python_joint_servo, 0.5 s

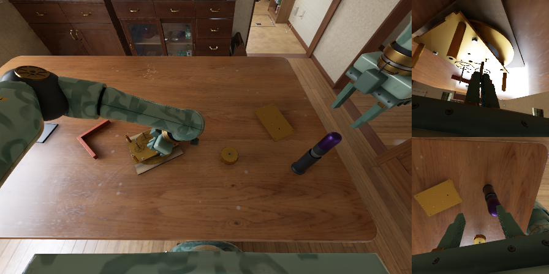R joints 88 69 -62 115 -138 136 -110, 436 -345 249, 0 0 -100, -97 -25 0, 56. L joints 95 15 -116 99 120 -138 38, 465 186 65, 16 69 -70, -98 22 -1, 5. Torso joints 269. Base. Head 0 55. Camera 167 0 533, 57 0 -82, 0 -100 0
right.servo_j([1.538, 1.196, -1.079, 2.005, -2.412, 2.379, -1.919])
right.gripper.move(0.056)
left.servo_j([1.652, 0.262, -2.025, 1.719, 2.095, -2.404, 0.666])
left.gripper.move(0.005)
torso.move(0.269)
base.move(0.000, 0.000, 0.000)
head.move(-0.001, 0.961)

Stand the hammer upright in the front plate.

right.servo_j([1.539, 1.197, -1.079, 2.006, -2.412, 2.379, -1.919])
left.servo_j([1.649, 0.260, -2.024, 1.712, 2.095, -2.403, 0.661])
left.gripper.move(0.017)
